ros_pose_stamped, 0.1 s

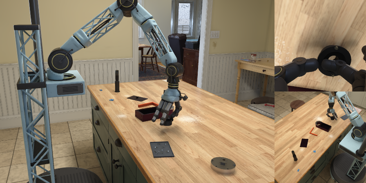R 628 -289 826, -6 -3 -100, -94 -34 7, 5, tips 0 -16 158, 30 98 176, 0 13 161, -30 103 173. Camera -14 -1526 1362, 32 91 -26, 94 -33 0
pose: {position: {x: 0.6283, y: -0.2890, z: 0.8261}, orientation: {x: 0.817, y: -0.575, z: -0.018, w: 0.028}}
gripper: {position: 0.0053}
thumb: {thumb_x: 0.0000, thumb_y: -0.0157, thumb_z: 0.1578}
index: {index_x: 0.0303, index_y: 0.0980, index_z: 0.1755}
middle: {middle_x: 0.0000, middle_y: 0.0129, middle_z: 0.1608}
ring: {ring_x: -0.0303, ring_y: 0.1032, ring_z: 0.1733}

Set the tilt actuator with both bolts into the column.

pose: {position: {x: 0.6298, y: -0.2814, z: 0.8319}, orientation: {x: 0.844, y: -0.535, z: -0.022, w: 0.032}}
gripper: {position: 0.0000}
thumb: {thumb_x: 0.0000, thumb_y: -0.0094, thumb_z: 0.1543}
index: {index_x: 0.0303, index_y: 0.0979, index_z: 0.1756}
middle: {middle_x: 0.0000, middle_y: 0.0002, middle_z: 0.1532}
ring: {ring_x: -0.0303, ring_y: 0.1081, ring_z: 0.1699}
